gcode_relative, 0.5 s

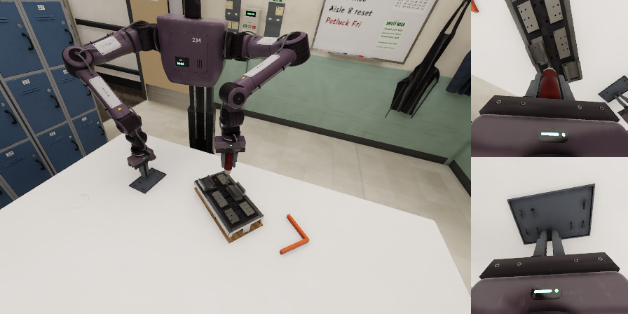R 403 -173 22, 0 0 -100, 91 -41 0, 10. L 475 232 206, 1 1 -100, 24 -97 -1, 33. Base. Camera 1137 272 753, -79 -2 -61, -9 99 9

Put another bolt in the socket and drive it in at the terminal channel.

T1 G91 G1 X-0.1 Y0.3 Z-6.2 A0.0 B0.1 C0.0 S0.5
T2 G91 G1 X-0.5 Y-0.6 Z-6.1 A0.0 B0.0 C0.0 S23.4
